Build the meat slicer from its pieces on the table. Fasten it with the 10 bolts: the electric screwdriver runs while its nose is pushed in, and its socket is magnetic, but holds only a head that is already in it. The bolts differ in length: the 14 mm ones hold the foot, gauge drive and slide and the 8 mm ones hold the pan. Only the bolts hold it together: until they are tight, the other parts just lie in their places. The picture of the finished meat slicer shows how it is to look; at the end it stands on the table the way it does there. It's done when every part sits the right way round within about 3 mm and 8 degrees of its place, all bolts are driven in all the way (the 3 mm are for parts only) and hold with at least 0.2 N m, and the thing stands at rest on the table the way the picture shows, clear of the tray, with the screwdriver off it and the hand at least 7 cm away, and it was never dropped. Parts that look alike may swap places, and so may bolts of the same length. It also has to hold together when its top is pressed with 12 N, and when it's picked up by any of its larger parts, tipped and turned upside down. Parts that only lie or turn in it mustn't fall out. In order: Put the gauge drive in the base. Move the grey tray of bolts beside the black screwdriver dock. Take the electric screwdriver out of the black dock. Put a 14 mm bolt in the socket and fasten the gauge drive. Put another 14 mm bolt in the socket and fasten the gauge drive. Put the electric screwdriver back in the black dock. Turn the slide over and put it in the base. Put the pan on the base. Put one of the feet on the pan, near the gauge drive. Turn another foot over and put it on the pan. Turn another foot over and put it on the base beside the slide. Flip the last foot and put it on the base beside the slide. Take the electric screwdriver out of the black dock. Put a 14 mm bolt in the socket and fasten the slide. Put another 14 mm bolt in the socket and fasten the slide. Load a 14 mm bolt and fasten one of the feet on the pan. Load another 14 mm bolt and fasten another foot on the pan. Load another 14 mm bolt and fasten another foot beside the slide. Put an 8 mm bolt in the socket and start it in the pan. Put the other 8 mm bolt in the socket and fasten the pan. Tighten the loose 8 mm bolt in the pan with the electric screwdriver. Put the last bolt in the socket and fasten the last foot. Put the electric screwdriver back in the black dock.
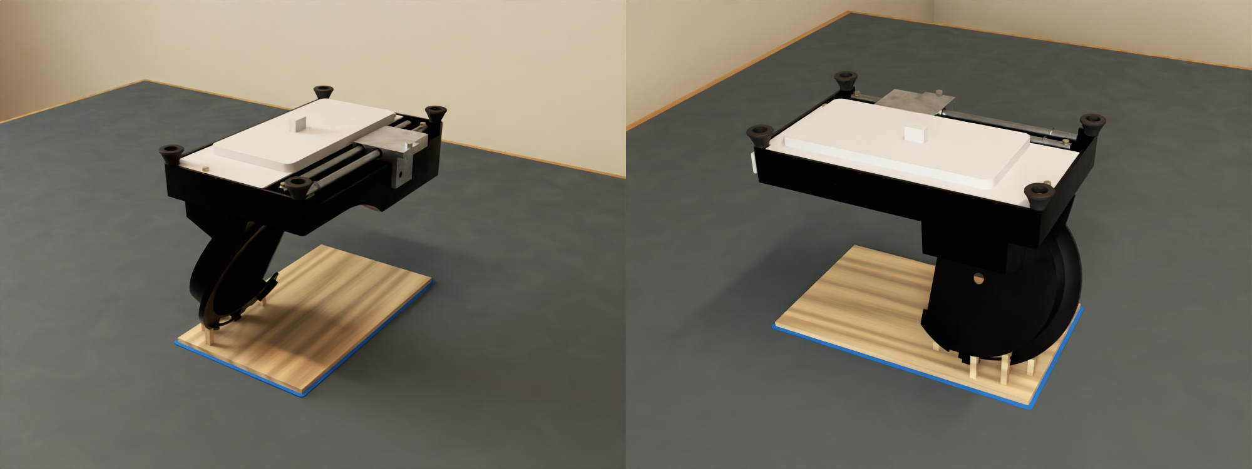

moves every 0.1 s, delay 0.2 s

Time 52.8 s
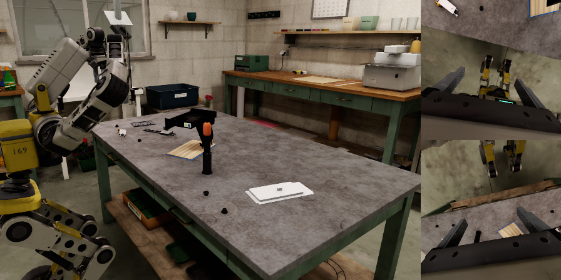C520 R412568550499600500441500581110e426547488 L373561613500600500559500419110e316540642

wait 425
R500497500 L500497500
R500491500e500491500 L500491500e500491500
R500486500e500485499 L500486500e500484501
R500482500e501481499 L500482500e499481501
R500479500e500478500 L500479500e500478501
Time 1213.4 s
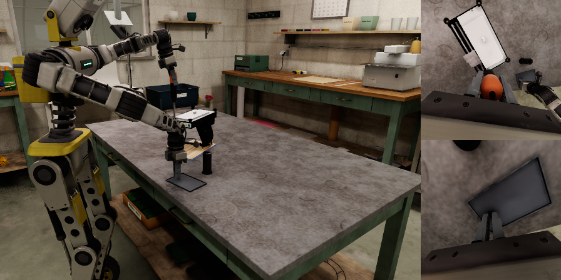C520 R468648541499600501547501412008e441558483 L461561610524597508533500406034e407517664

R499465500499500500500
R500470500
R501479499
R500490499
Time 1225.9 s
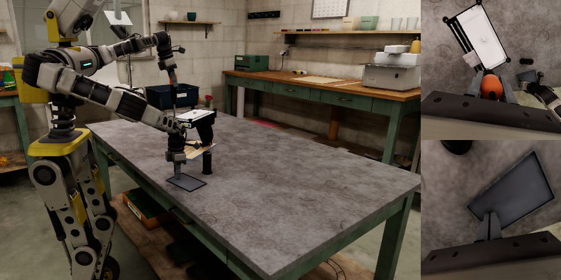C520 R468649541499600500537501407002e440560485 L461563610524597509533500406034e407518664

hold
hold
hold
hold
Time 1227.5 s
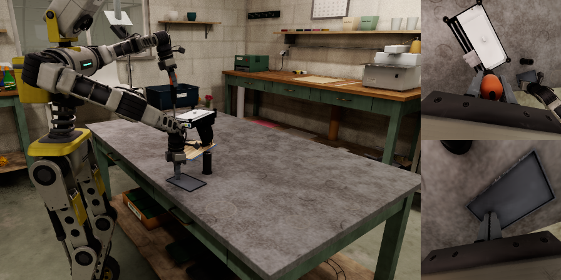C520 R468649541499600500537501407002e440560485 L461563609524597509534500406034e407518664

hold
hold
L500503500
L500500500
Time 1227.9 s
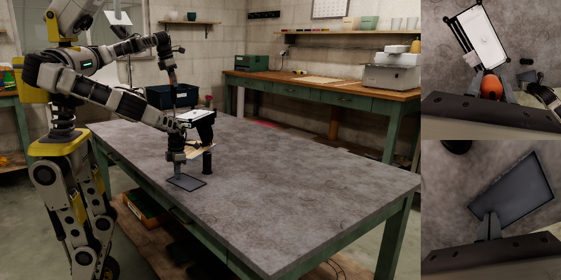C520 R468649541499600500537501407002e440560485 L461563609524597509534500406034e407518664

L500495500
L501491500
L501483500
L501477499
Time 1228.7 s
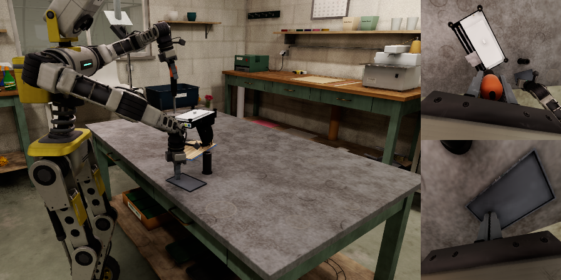C520 R468649541499600500537501407002e440560485 L462552610524597509534500406034e407515663

L525498526
L529503532
L531505535
L532505536
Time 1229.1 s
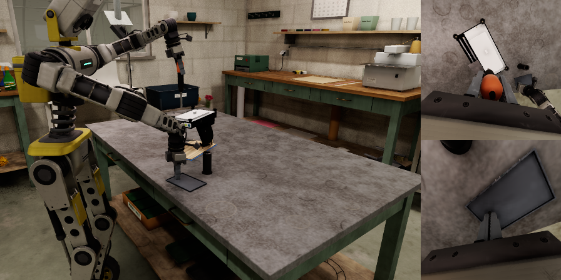C520 R468649541499600500537501407002e440559485 L471550619524597509534500406034e407514663

L532505535
L533505534
L533505534e511499492
L532505534
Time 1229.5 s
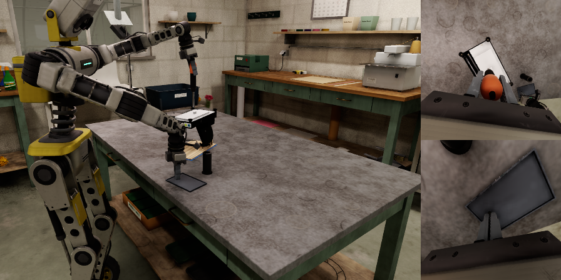C520 R468649541499600500537500407002e440559485 L485552635524597508534500406034e409516662

L529504532
L525503527
L518502519
L511500511
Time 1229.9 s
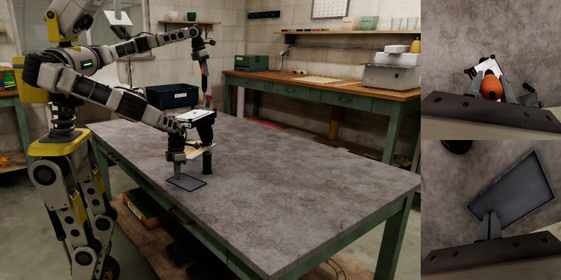C520 R468649541499600500537501407002e440560485 L498555650523597508534500406034e415517658

L505499505
L502499501
hold
L500499499
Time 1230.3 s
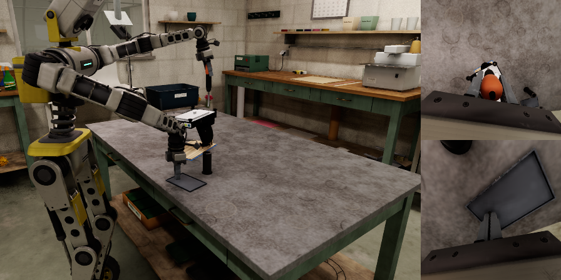C520 R468649541499600500537501407002e440560485 L502556654524597509534500406034e418517655

hold
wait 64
R500497500 L500502500
R500492500 L500506500
R500485500500501500500 L500508500
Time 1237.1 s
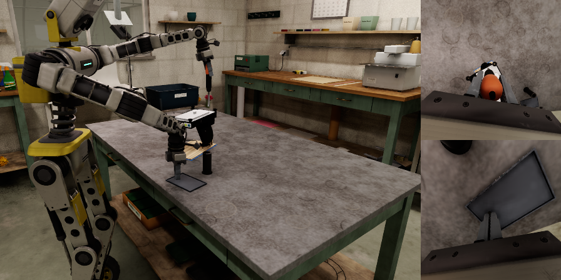C520 R468649541499600500537501407002e440560485 L502556654524597509534500406034e418517655

R499481499500504500500 L500509500
R499484499500511500500 L500507499
R500490499500520500500e502493497 L500504499
R500495499500526500500 L499502500
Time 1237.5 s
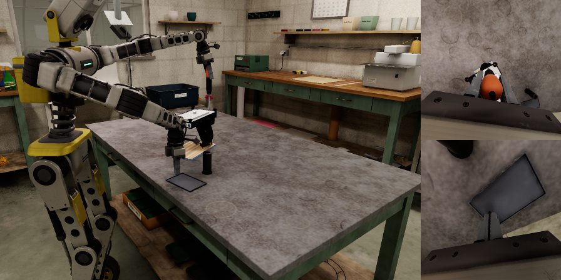C520 R468643541499600500533501406002e441557482 L502560654524597509534500406034e418519656

R500497499500528500500 L499503500
R499498499500529500500 L499504500
R499499498500530500500 L500506500
R499499498500530500500 L500507500
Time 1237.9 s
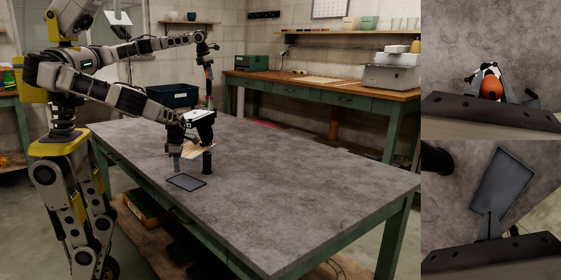C520 R468641541499600500494500400002e442555481 L502561654524597509534500406034e418519656

R499498499500530499500e500499497 L500507500
R499498498499530499500 L500507500
R499498497499530500500
R499499498499530500500 L500506500
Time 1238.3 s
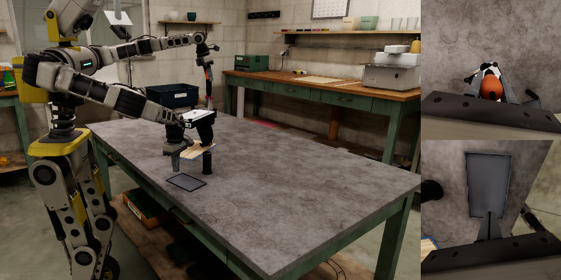C520 R467640540501600500450500413002e441556479 L502562654524597509534500406034e418520656

R500499499499530499500
R500498499499530499500
R499498498498530499500e500499501
R499498498497530499500
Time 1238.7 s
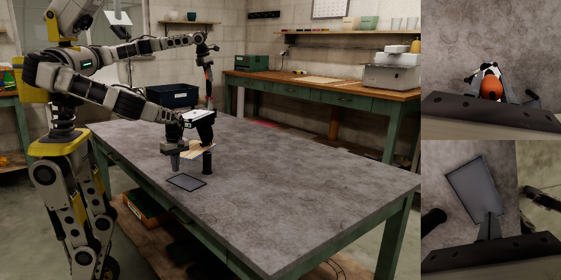C520 R467639539501600498417500445002e441557478 L502562654525597509534500406034e418520657

R499498498497530499500
R499498497497530500500
R499498497497530500500
R498499497496530500500
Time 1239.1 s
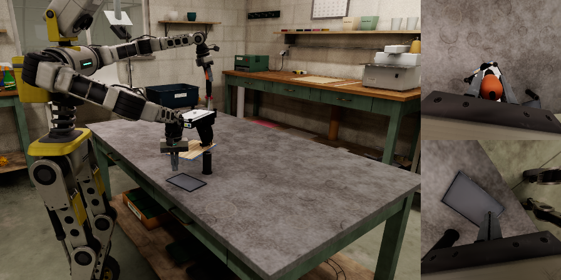C520 R466638538500600493401500488002e441557479 L502562654525597509534500406034e418520657

R498499497495530501500e501500506
R498498497495530502500
R498498498495530502500
R497499498495530503500
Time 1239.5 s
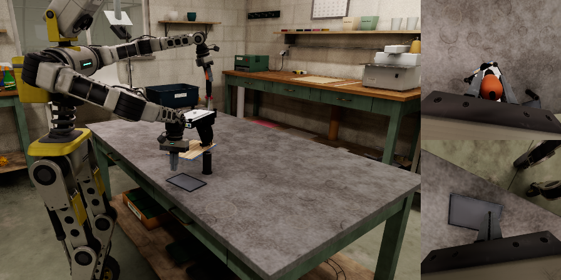C520 R465637536495599488406500534002e440558481 L502562654525596509534500406034e418520657

R497498498495529504500 L501505500
R496497499495529506500 L501505501
R497498499495530506500
R497498499495529507500e500501506 L500505500
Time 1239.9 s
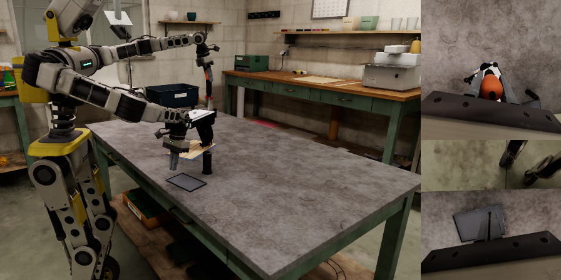C520 R464636535483597485430499572002e440560484 L502562654524597509534500406034e418520656

R496497500496528508500
R496497501497528509500
R496498501498528509500 L500506501
R497498501499527510500
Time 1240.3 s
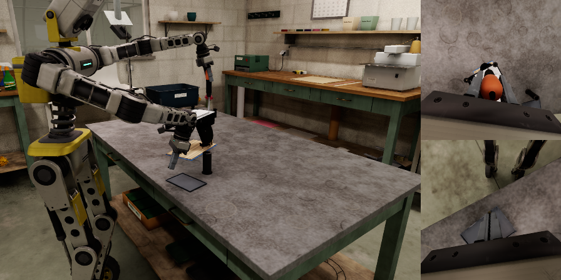C520 R462635535466593489469499595002e440561486 L502562654524597509534500406034e418520656

R497497501499527511500
R497497502501528512500
R498497503503528512500 L500505500
R498497503504527513500
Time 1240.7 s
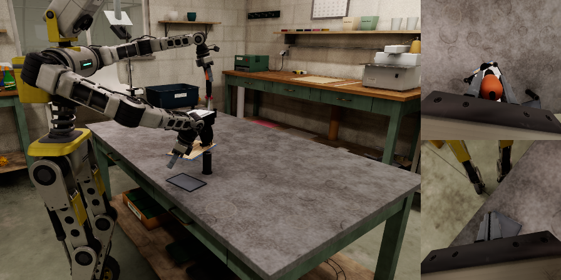C520 R460633536450586506511500599002e439564486 L502563654525597509534500406034e418520657

R498497503505527513500e494507484
R499497504507527512500 L500506500
R500496504508526512500
R500495504510525512500
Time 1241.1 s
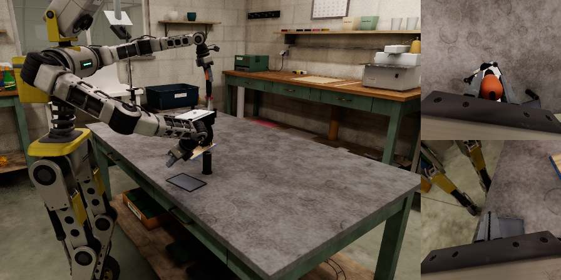C520 R460632537443574534551499586002e436568480 L502563654525597509534500406034e418520657

R501494504512525511500
R502495504513526510500
R502495503514525509500
R503495503515524508500
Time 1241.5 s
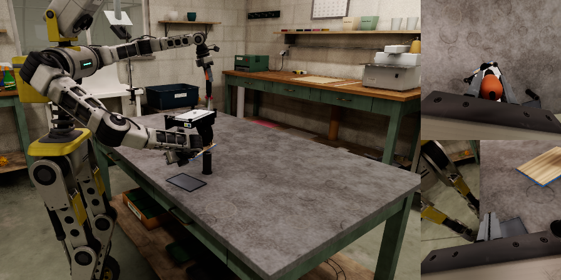C520 R460629539451557566580499560002e430574469 L502563654525596509534500406034e418520657

R504494503517524507500e471517478
R505494502518524505500
R505495501518524504500
R504496501515519502500
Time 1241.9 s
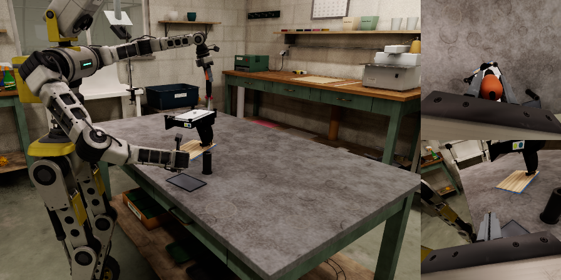C520 R461627540476533591597500526002e418582459 L502563654525596509534500406034e418520657

R503497500510513501500
R502498500505507501500
hold
hold
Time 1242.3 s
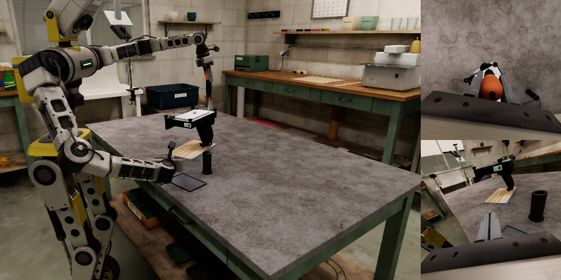C520 R463625540500514599600500500002e405589455 L502563654525596509534500406034e418520657

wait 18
L500504500
L500503500
L500500500
L500495500
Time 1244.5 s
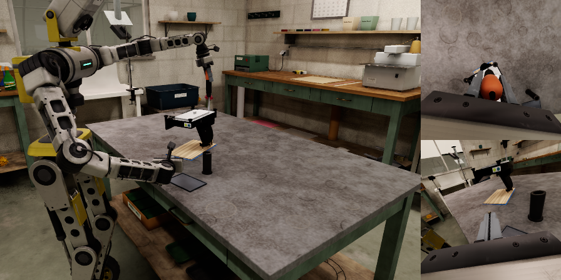C520 R463625540500514599600501500002e404589455 L502563654525596509534500406034e418520657

L500489500
L500480500e502489496
L499475498
L499476497
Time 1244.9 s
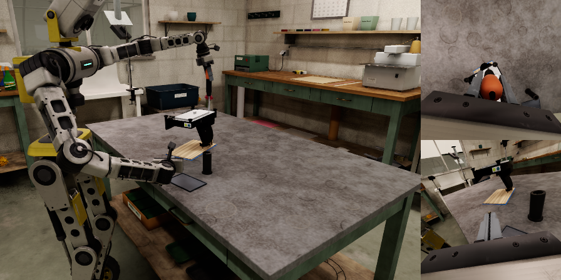C520 R463625540500514599600501500002e404589455 L502561654524597509534500406034e418520656

L497480492
L493483483
L490486473
L488490464
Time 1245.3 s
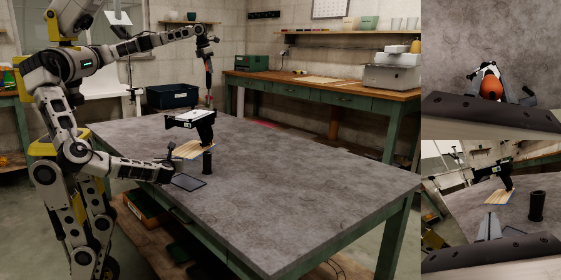C520 R463625540500514599600501500002e404589455 L502551652524597509534500406034e419515655

L486495459e498494499
L485498457
L485500457
L486500457
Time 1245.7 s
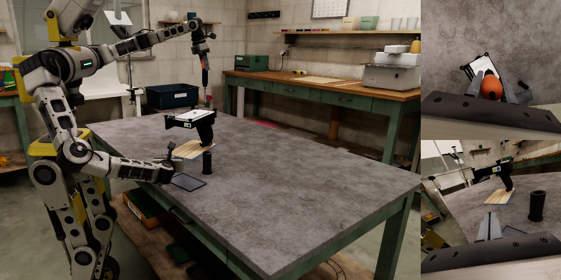C520 R463625540500514599600501500002e404589455 L497547638524597509534500406034e417513655

L486502457
L486503455e508494491
L486503455
L485502455
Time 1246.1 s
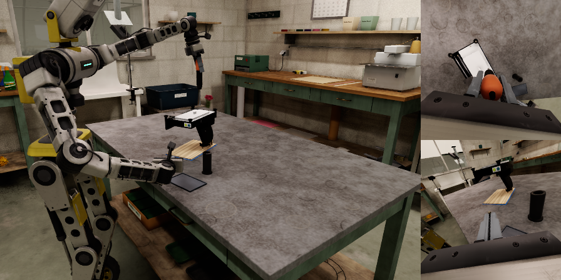C520 R463625540500514599600501500002e404589454 L490547618524597509534500406034e419512653

L485504456
L485505456e512494483
L485506457
L484507459
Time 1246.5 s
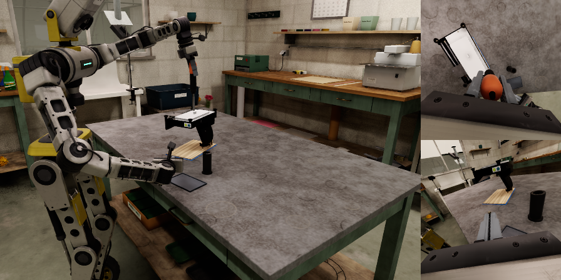C520 R463625540500514599600501500002e404589455 L484549598524597509534500406034e424510647

L485508459
L487509459e513495475
L487511459
L487514459
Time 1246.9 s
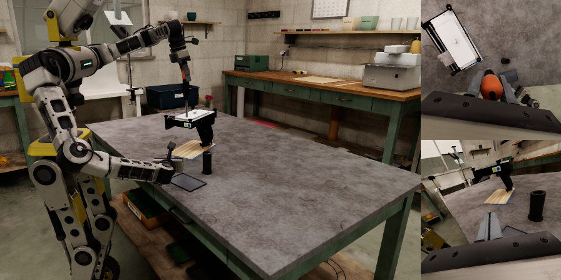C520 R463625540500514599600501500002e404589455 L477553580524597509534500406034e430508638

L488516460
L489518461
L488520463e511504470
L487523465
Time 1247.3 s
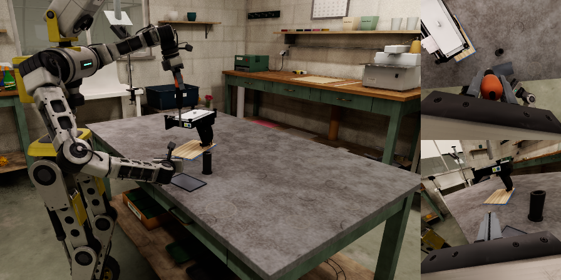C520 R463625540500514599600501500002e404589455 L472559562524597509534500406034e436508625

L489522469
L491521474
L493516481
L495511487
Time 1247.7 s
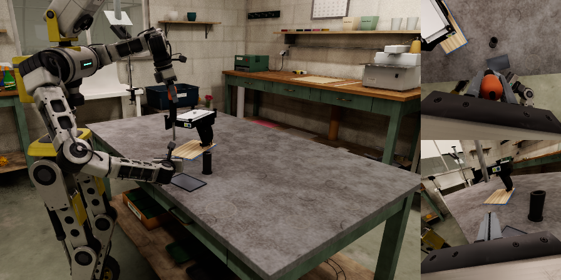C520 R463625540500514599600501500002e404589455 L467569546524597509534500406034e441511612

L498505494
hold
L500499500
hold
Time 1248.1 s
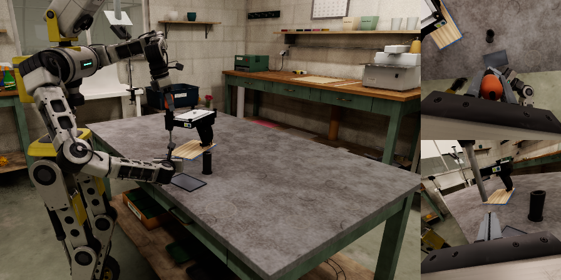C520 R463625540500514599600501500002e404589455 L465575540524597509534500406034e442514606

hold
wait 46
L500504500
L500508500
L500511500e501503499
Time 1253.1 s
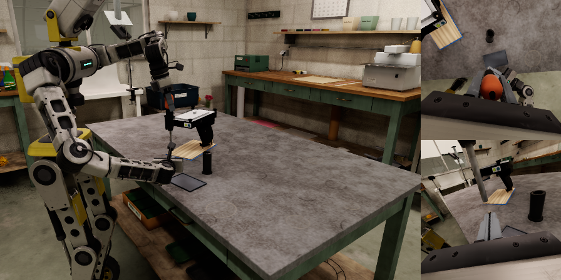C520 R463625540500514599600501500002e404589455 L465575540524597509534500406034e442514606

L500510499
L499507500
L499504500
L500503500
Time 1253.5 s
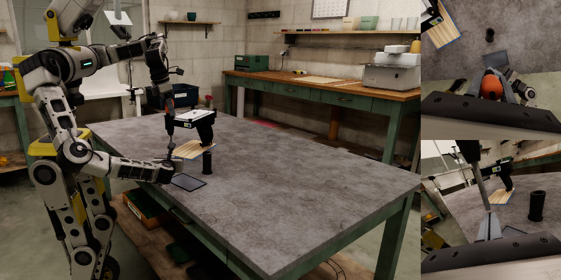C520 R463625540500514599600501500002e404589455 L465580540524597509534500406034e443515606

L500503500
hold
L500501500
hold
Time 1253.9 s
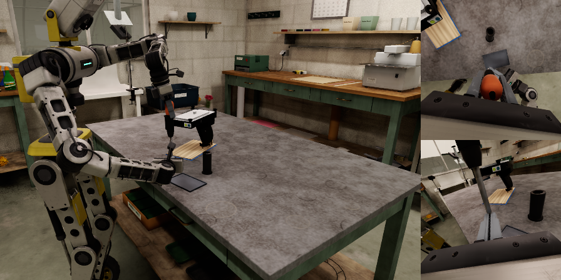C520 R463625540500514599600501500002e404589455 L465581540524597509534500406034e443516606

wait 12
R500498500501500500500
hold
hold
hold
hold
hold
hold
hold
hold
hold
L500501501
hold
L501501502
hold
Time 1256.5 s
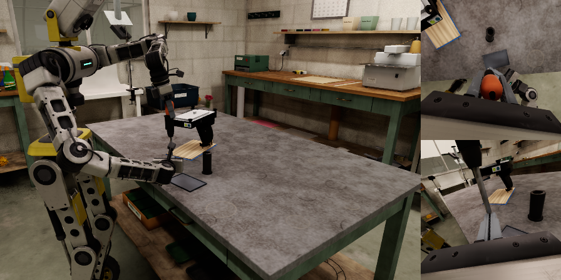C520 R463625540500514599600501500002e404589455 L465581540524597509534500406034e443516606

L500501501
L499501500500503500500
L500501499500509500500
L500501498500516500500
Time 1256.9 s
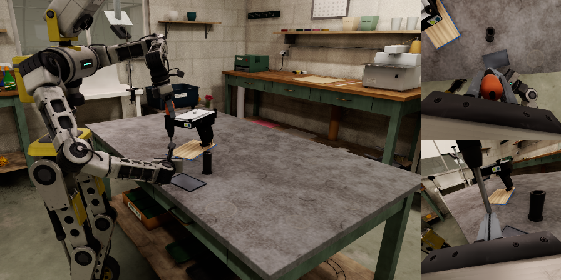C520 R463625540500514599600501500002e404589455 L465581540524597508534500406034e443516606

L500501498500523500500
L500501498500527500500e499501511
L499501498500528500500
L499501498500528500500
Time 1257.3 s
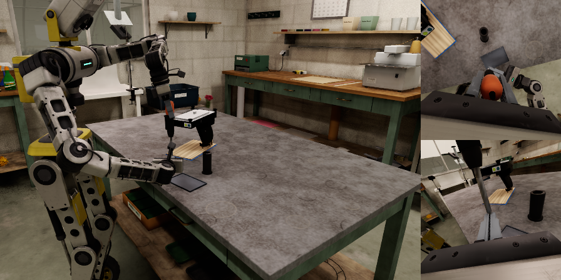C520 R463625540500514599600501500002e404589455 L465581540525597503511500401034e443517609

L499501498500529501500
L499501498500529501500
L499501498500528500500e498503510
R500499500 L499501499500525500500
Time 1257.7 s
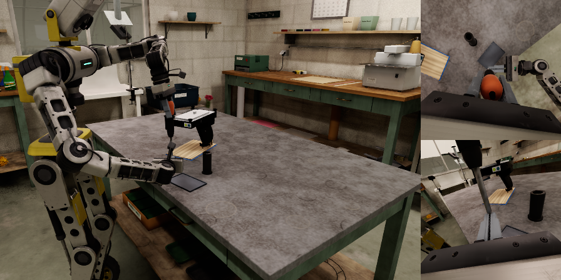C520 R463625540500514599600501500002e404589455 L465581539524597492469500405034e442518614

L499500499500520500500
L500500499500508500500
L500501500500491500500
L500501501500482500500
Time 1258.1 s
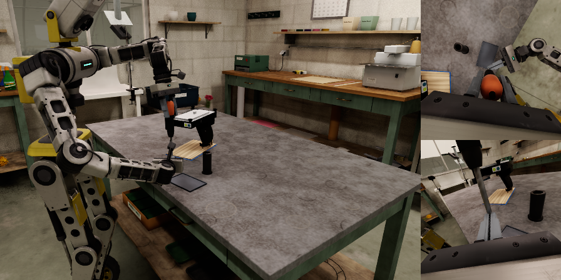C520 R463625540500514599600501500002e404589455 L465581538520597484436500423034e442520618

L500501501500483500500
L500501501500489500500
L500501501500495500500
hold
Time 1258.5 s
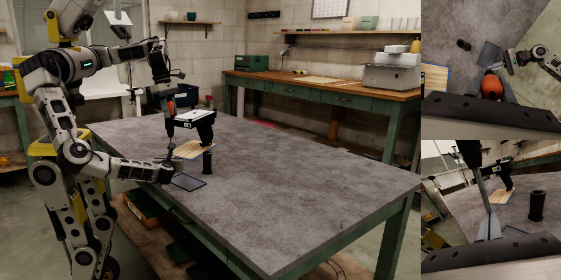C520 R463625540500514599600501500002e404589455 L465581538523597488451500413034e442519616

hold
hold
hold
hold
hold
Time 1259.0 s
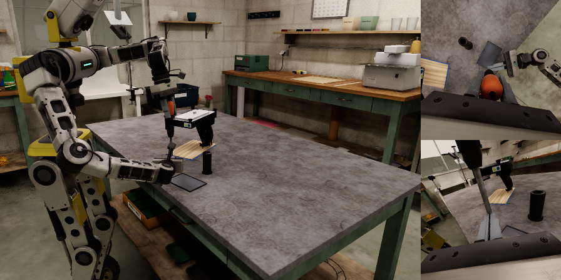C520 R463625540500514599600501500002e404589455 L465581539523597489455500410034e442519616

hold
hold
hold
hold
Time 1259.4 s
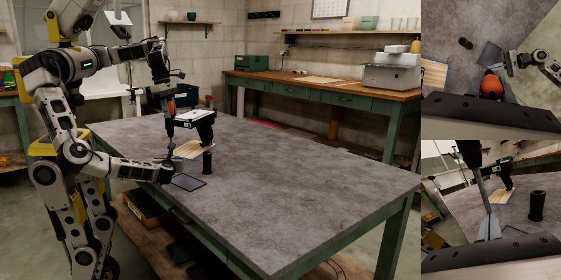C520 R463625540500514599600501500002e404589455 L465581539523597489455500410034e442519616

hold
hold
hold
hold
